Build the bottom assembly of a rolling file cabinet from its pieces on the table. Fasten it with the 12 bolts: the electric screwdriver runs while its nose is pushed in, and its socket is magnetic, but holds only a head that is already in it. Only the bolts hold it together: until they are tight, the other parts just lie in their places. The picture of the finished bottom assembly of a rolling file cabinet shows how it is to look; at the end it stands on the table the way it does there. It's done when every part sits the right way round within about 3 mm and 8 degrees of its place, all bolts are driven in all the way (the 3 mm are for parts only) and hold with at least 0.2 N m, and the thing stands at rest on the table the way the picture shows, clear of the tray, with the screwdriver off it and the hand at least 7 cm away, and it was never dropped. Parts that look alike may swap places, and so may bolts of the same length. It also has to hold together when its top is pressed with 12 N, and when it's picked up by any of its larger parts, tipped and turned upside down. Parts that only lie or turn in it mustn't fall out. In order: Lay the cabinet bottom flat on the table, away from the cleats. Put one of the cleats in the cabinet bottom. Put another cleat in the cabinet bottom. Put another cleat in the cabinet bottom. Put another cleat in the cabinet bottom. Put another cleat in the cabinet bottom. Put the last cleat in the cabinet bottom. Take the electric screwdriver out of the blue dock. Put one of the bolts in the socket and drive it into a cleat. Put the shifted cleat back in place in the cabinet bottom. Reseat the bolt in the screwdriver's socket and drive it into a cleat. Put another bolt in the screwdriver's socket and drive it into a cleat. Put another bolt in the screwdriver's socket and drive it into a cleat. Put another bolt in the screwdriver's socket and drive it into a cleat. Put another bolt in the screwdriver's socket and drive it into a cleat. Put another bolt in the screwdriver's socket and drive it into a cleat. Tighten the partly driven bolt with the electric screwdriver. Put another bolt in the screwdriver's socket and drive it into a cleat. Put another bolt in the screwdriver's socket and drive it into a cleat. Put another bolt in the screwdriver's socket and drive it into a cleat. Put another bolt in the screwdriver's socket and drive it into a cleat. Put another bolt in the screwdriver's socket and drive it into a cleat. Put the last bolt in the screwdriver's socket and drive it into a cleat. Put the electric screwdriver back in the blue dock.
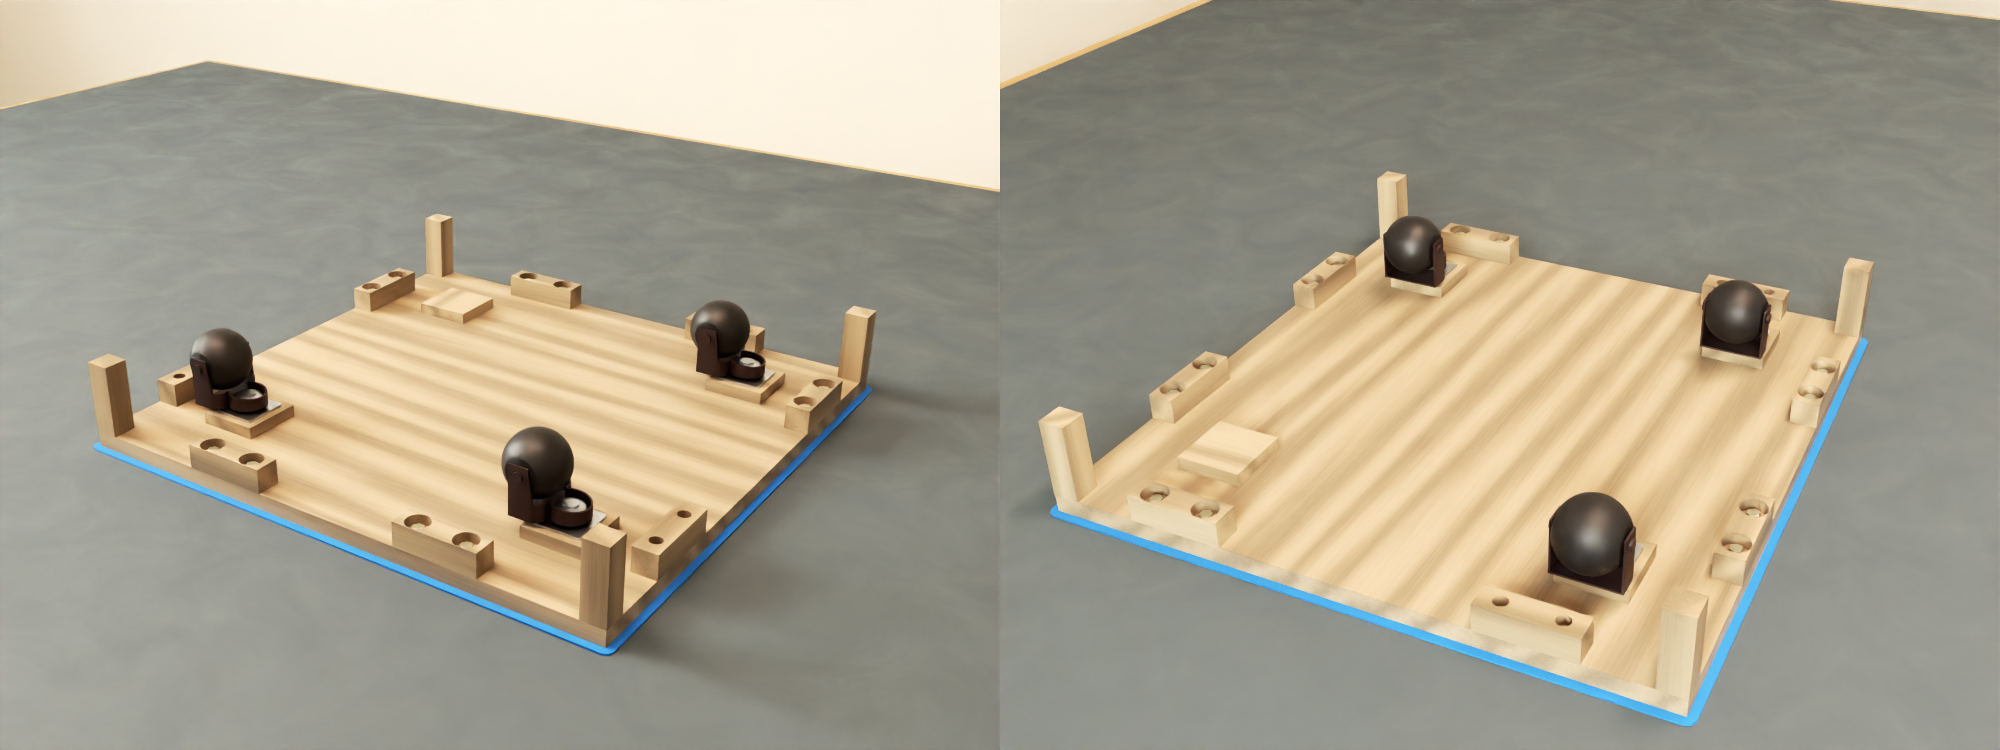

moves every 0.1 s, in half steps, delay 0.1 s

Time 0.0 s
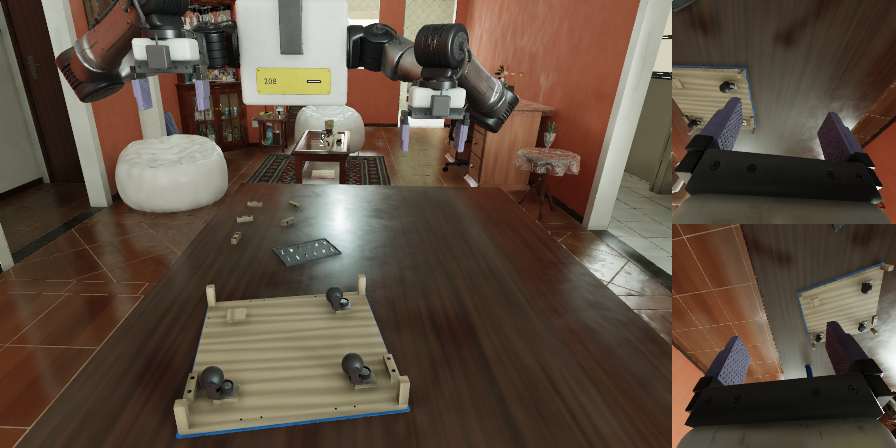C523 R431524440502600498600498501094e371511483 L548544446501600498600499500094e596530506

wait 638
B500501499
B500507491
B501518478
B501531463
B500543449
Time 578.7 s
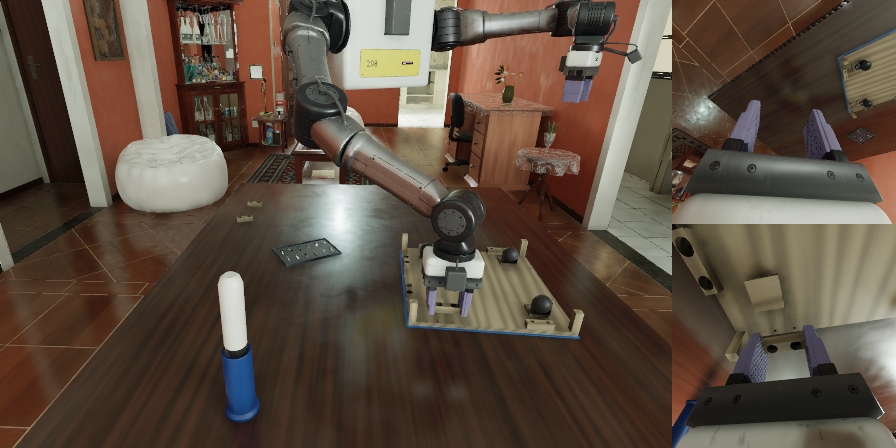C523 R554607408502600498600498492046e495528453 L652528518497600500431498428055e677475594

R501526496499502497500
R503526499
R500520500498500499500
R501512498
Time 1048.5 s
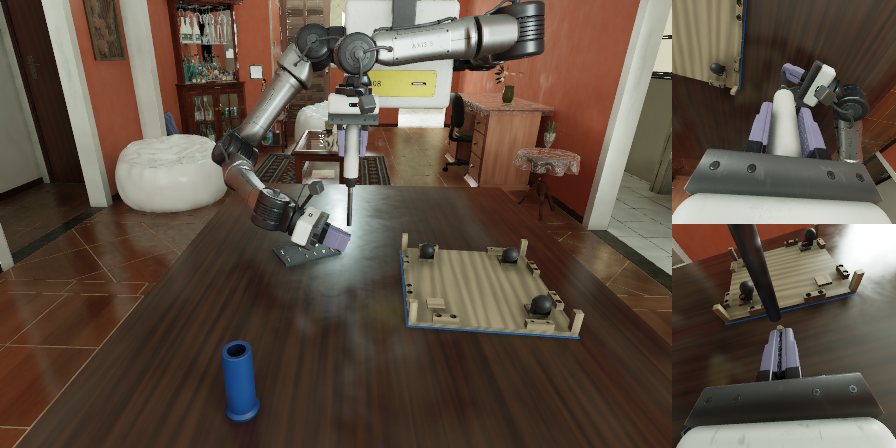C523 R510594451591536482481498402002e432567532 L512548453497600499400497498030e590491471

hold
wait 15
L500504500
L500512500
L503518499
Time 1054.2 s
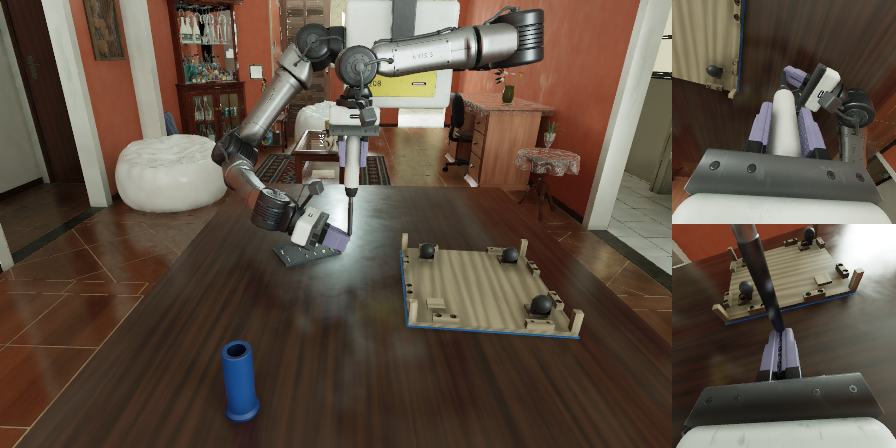C523 R510595451591536481480499402002e432567532 L513553452497600499400497498030e591494470

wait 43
R500500500500500500515
R500500500500500500508
hold
hold
hold
hold
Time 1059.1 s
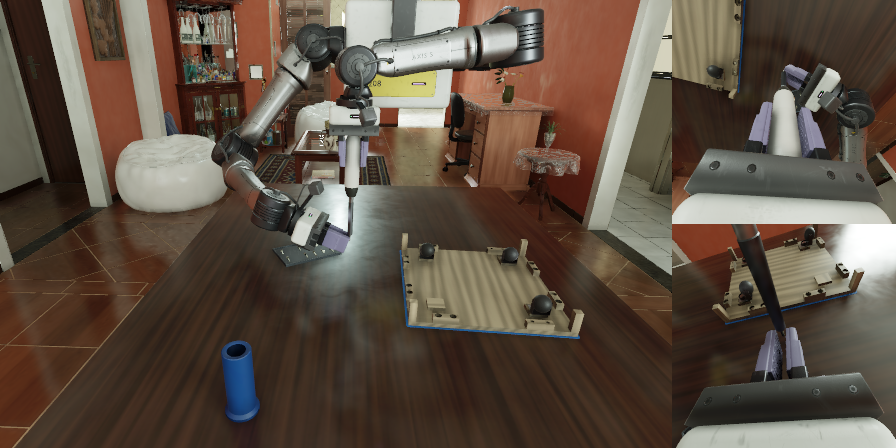C523 R510595451591536481480499402009e432567532 L513553452497600499400497498030e591494470

R498500499
R482500502
R464502507501500503500
R456500517504500518500
R462494525506500538500
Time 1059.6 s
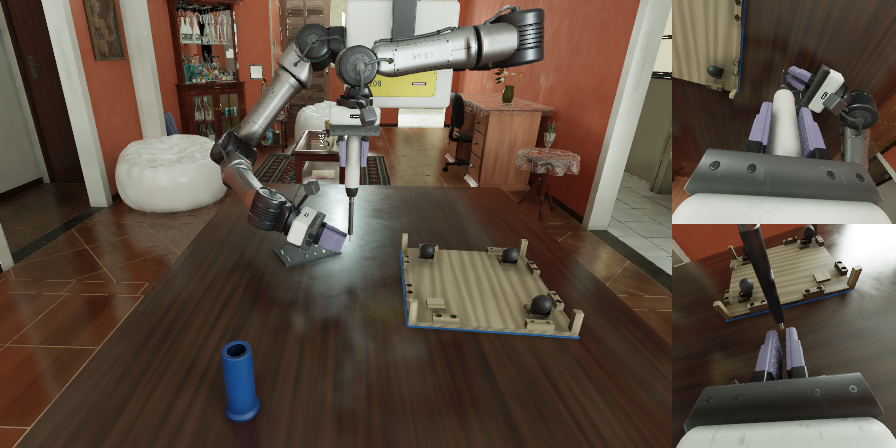C523 R506595452591537481480499402009e430566534 L513553452497600499400497498030e590494470

R471490528509500554500 L517498489
R477490530513500561500 L538496475e531492496
R483492530514502564500e471448469 L566498457500502500500
R483492530512504563500 L582500446e565496497
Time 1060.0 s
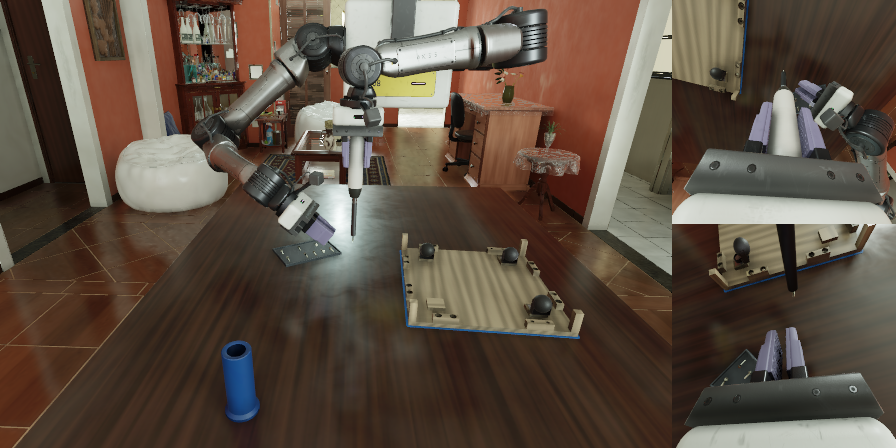C523 R500594458573566485481498402009e419553531 L516553450497600499400497498030e593493470

R482500534515508562500 L592506443
R479494537515512562500 L588494446500502500500
R479498537517516561500 L576506452
R480504540517518561500 L562520462
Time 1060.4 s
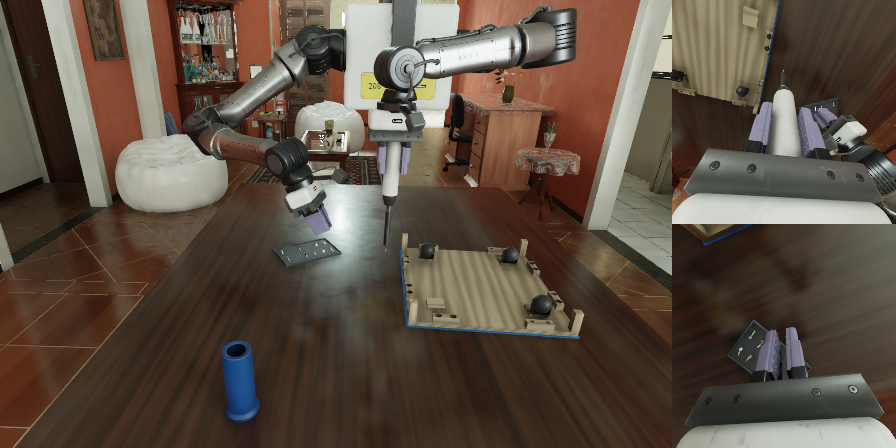C523 R497593465537592489476498403009e418549524 L533553439497600499400497500030e607494470

R482508547519524555500 L541542478e523518501
R484508552521532550500e533510473 L520558490
R485510556522544539500 L507560498
R482508557519552532500 L500550500
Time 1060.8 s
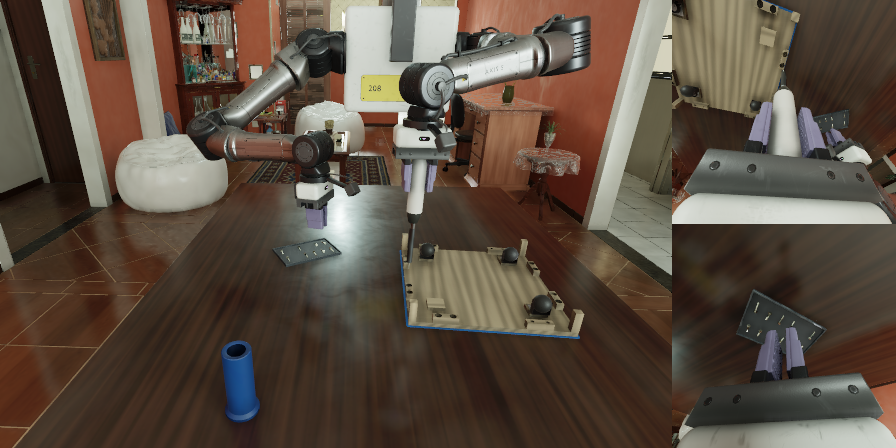C523 R493595473498600499460498408009e422551518 L543561434497600499400497500030e613497470

R483524562516556522500e504516518 L500540500
R487528563510560514500e492502523 Le500514500
R490536554508556507500
R492540542505548504500
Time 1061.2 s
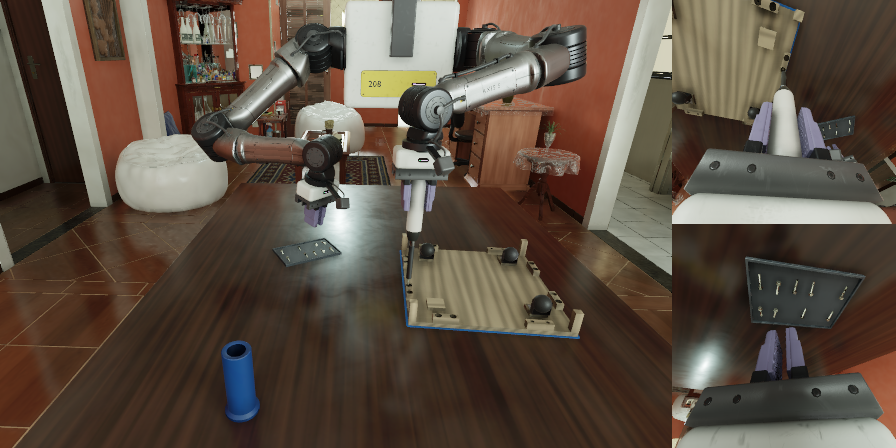C523 R490599485484598514428498431009e424552520 L543569434497600499400497500030e612501470

R497544527504530501500
R500546513
R502532501500502500500
hold
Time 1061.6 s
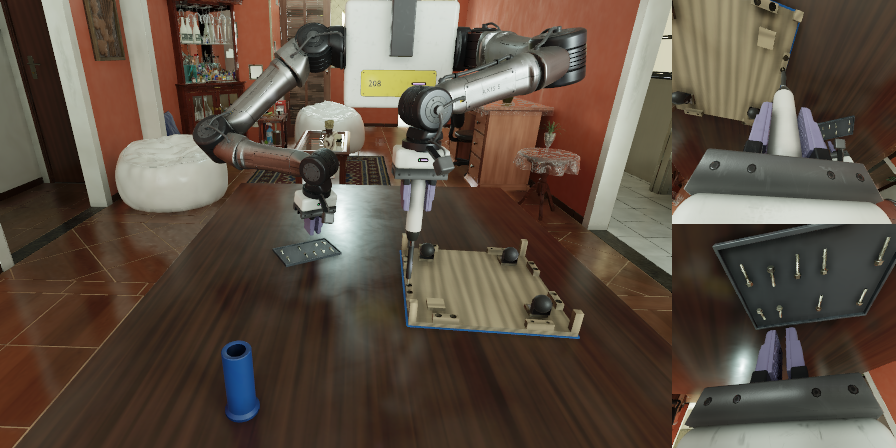C523 R488608491486597520414498449009e423555525 L543569434497600499400497500030e612502470

hold
hold
hold
hold
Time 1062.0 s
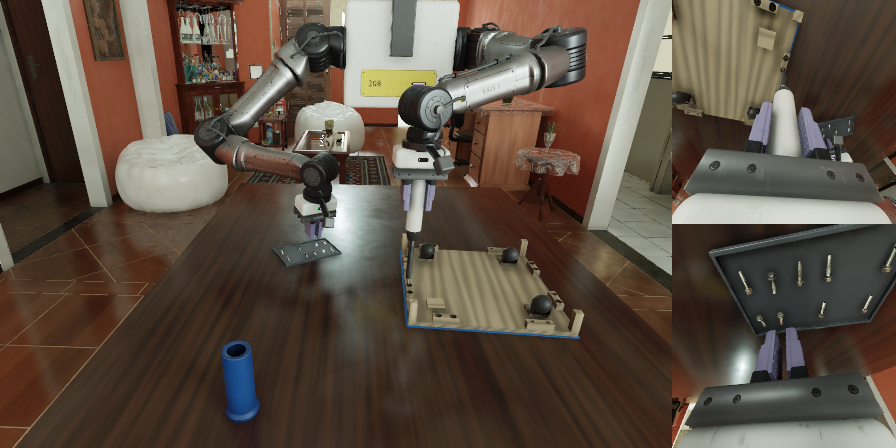C523 R488610491486597520414498449009e424555525 L543569434497600499400497500030e612502470

hold
R500500500
hold
hold
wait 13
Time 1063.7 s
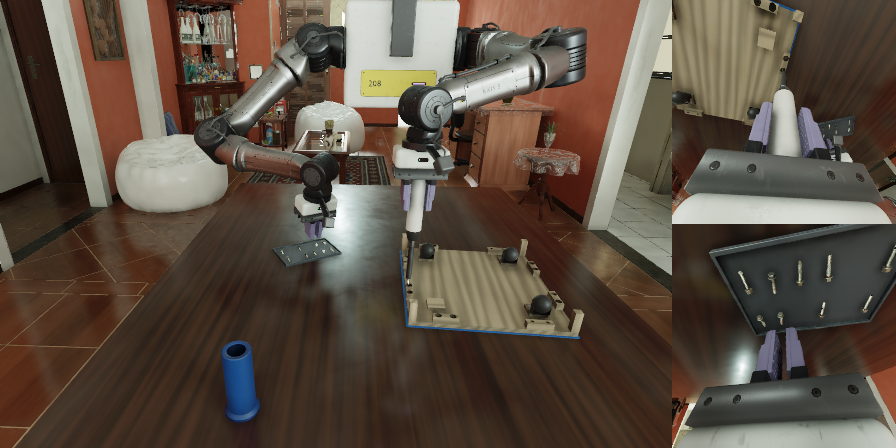C523 R488610491486597520414498449009e424555525 L543569434497600499400497500030e612502470

hold
hold
hold
hold
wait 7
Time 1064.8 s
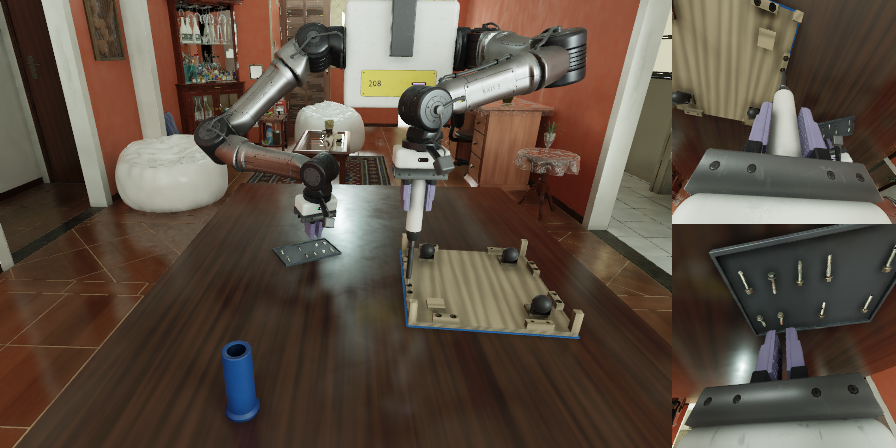C523 R489610491486597520414498449009e424555525 L543569434497600499400497500030e612502470

hold
hold
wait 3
R500502500500502500500 L500500500
R500508500500506500500 L500504500
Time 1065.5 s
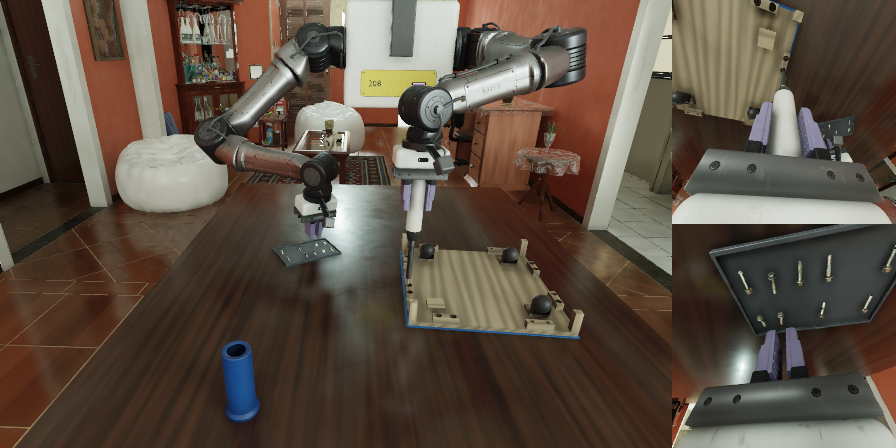C523 R489610491486597520414498449009e424555525 L543569434497600499400497500030e612502470

R501512498500510500500 L500508500
R501514498500510500500
R501512498500510500500
R501510498500508500500
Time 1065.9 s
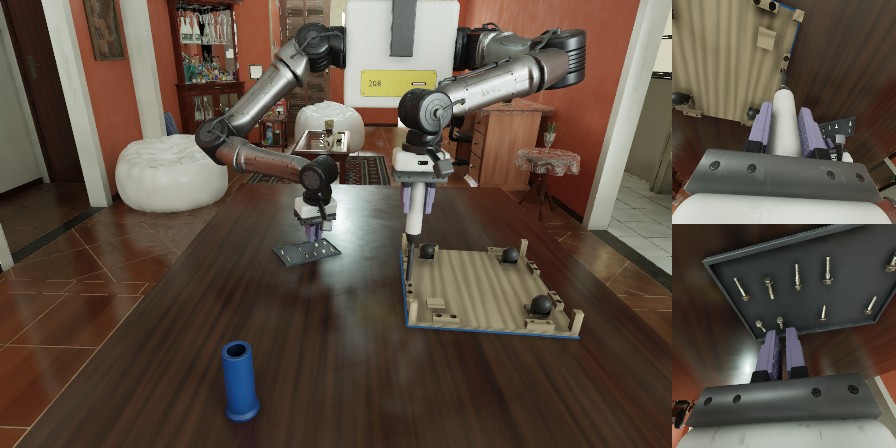C523 R489612491487597521411498454009e424556526 L543570434497600499400497500030e612503470

R501510498500506500500
R500510500
R499508502
hold
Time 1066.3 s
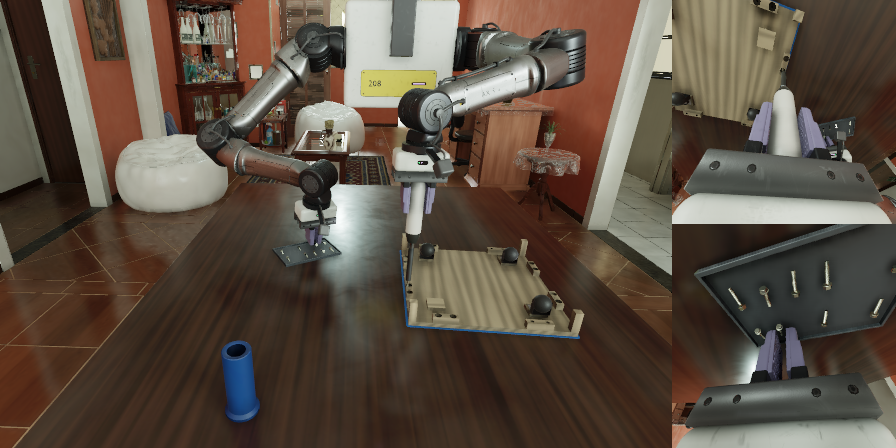C523 R489614491488597521409498458009e425557527 L543570434497600499400497500030e612503470

R500502500
R500502500500500500491
hold
hold
hold
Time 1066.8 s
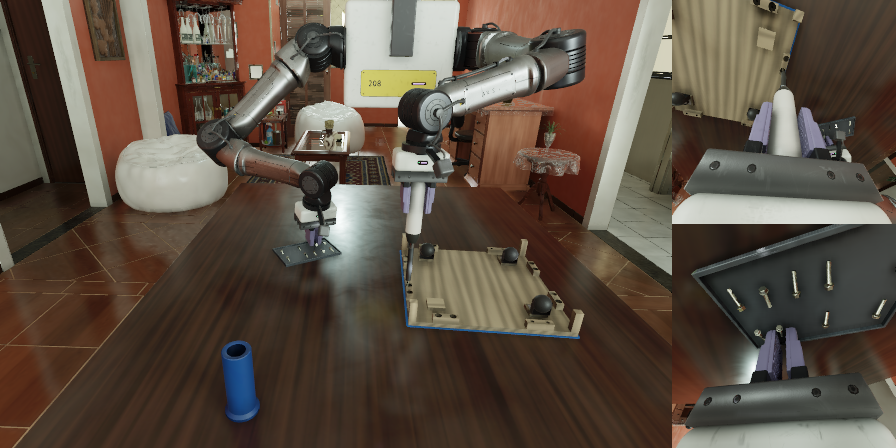C523 R489614491488597521409498458009e425557527 L542570434497600499400497500030e612503470

hold
hold
hold
hold
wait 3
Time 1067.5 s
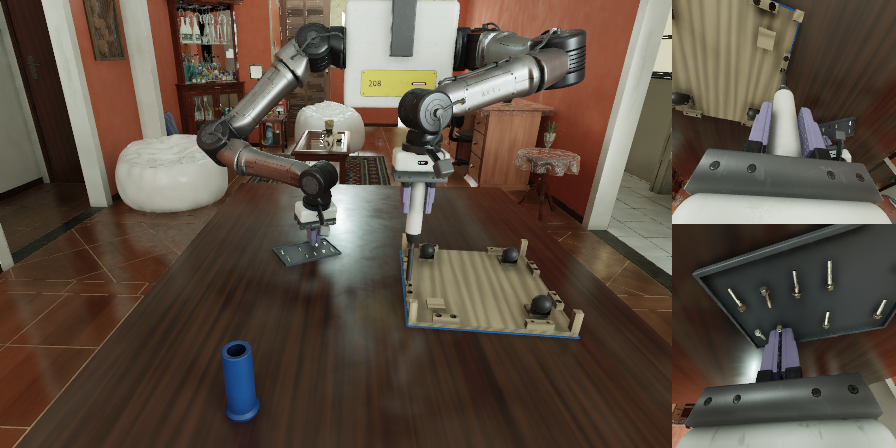C523 R489614491488597521409498458002e425557527 L543570434497600499400497500030e612503470

hold
hold
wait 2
L501498498
L503500497
